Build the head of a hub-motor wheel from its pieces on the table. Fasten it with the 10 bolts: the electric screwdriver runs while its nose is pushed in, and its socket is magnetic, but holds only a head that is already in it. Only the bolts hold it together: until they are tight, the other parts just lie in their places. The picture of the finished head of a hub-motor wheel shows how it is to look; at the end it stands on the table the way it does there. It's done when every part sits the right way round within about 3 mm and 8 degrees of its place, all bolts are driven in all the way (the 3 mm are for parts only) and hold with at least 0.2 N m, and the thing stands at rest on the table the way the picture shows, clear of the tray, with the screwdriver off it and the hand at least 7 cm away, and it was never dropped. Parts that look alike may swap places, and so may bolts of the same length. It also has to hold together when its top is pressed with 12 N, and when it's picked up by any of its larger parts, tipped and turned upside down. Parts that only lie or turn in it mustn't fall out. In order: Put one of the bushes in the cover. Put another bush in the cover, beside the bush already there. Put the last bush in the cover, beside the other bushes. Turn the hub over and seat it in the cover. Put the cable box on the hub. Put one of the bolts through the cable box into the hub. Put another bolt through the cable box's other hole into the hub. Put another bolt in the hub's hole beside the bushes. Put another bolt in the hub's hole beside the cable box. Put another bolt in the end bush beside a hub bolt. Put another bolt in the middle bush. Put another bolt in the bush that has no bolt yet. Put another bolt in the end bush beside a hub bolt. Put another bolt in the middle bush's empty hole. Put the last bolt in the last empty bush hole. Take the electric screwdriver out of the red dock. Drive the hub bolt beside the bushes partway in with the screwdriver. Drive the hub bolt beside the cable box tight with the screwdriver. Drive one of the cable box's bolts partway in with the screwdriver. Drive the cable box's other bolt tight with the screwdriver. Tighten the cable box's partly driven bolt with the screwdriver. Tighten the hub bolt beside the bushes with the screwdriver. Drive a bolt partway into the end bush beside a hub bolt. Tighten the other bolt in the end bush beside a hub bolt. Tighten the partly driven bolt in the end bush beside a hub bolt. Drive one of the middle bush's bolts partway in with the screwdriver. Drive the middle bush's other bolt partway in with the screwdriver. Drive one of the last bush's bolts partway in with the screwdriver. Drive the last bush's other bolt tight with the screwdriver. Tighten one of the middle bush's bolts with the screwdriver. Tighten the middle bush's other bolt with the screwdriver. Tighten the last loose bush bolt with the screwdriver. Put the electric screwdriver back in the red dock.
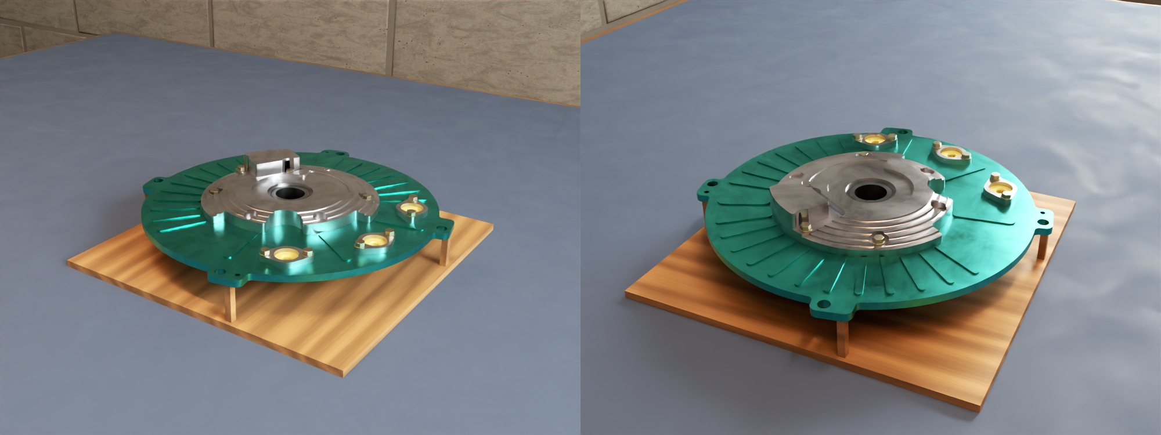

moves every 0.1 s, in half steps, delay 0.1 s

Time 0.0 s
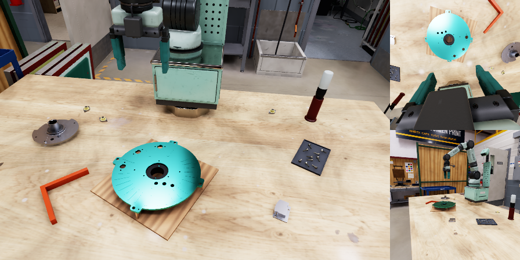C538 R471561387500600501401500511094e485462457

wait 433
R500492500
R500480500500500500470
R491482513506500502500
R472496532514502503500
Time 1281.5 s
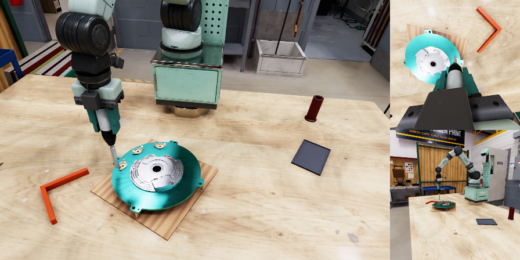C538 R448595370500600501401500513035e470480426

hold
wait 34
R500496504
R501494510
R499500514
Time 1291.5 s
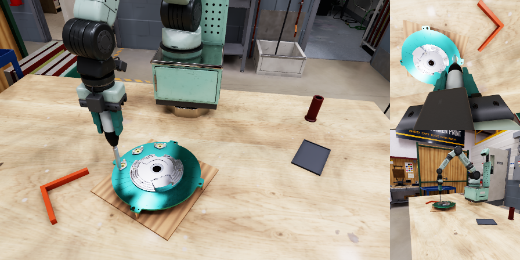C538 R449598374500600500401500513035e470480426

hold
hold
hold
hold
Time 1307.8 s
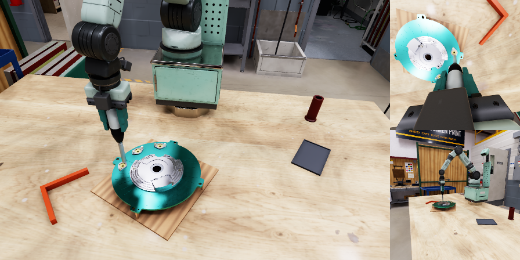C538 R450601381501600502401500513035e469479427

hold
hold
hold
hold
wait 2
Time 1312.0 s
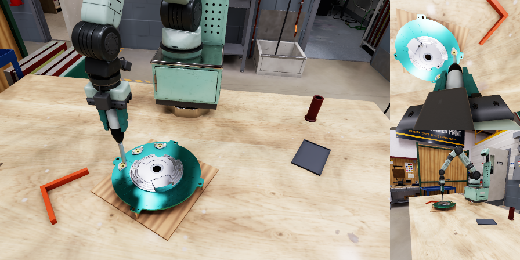C538 R450601381501600502401500513035e469479427

hold
hold
hold
hold
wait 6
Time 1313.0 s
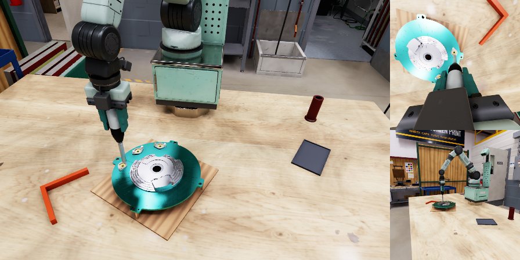C538 R450601381501600502401500513035e469479427

hold
hold
hold
hold
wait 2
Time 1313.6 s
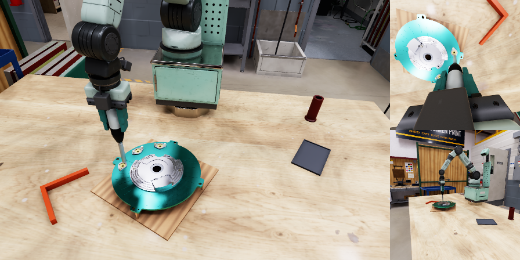C538 R450601381501600502401500513035e469479427

hold
hold
hold
hold
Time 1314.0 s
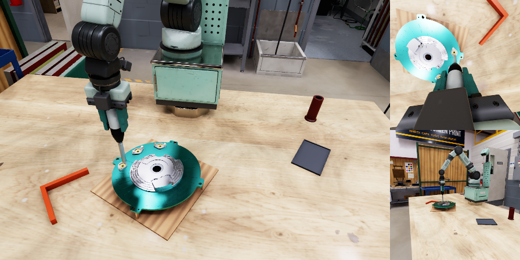C538 R450601381501600502401500513035e469479427

hold
hold
hold
hold
hold
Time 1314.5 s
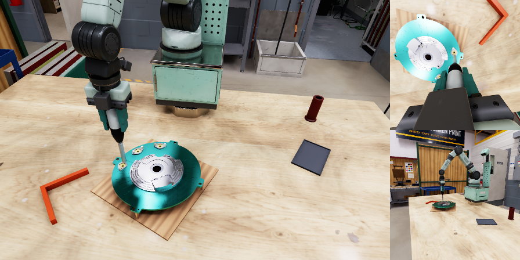C538 R450601381501600502401500513035e469479427

hold
hold
hold
hold
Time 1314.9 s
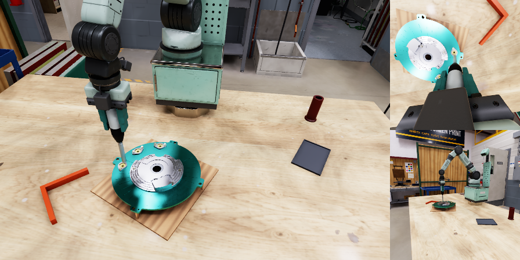C538 R450601381501600502401500513035e469479427

hold
hold
hold
hold
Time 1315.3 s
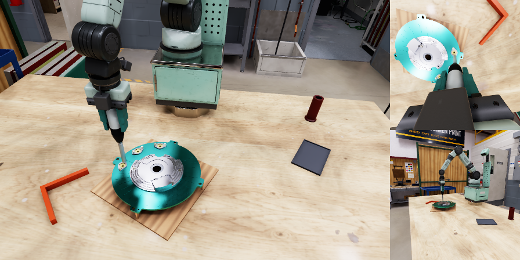C538 R450601381501600502401500513035e469479427

hold
hold
hold
hold
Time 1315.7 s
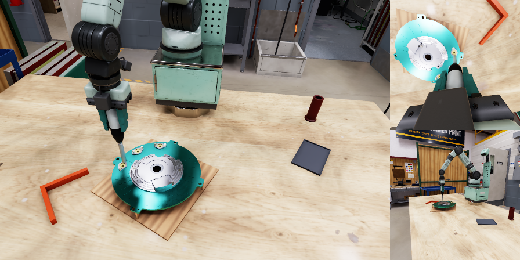C538 R450601381501600502401500513035e469479427

hold
R500504502
R500494502
R502480502
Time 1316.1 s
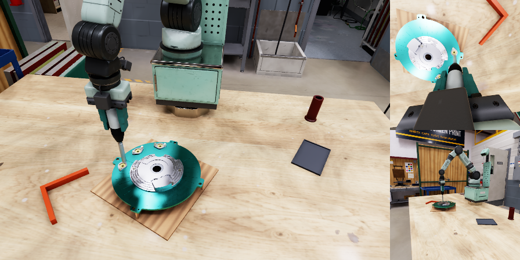C538 R450601381501600501401500513035e469479428

R504470506
R515466521
R528474536
R534488540498500500500
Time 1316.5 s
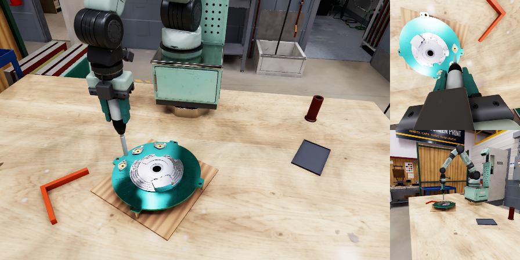C538 R453595384500600501401500513035e472475432

R532496540
R526498537
R522500533
R517506523
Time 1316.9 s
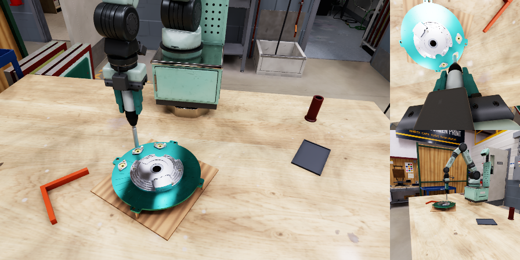C538 R459595393500600500401500513035e476471438

R511510515
R504510508
R500508504
R500504500
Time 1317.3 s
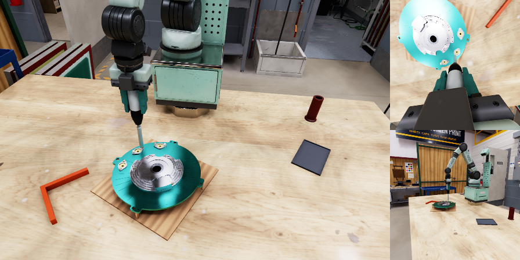C538 R461597395500600501401500513035e476470439

hold
hold
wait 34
R500500502
R500502502
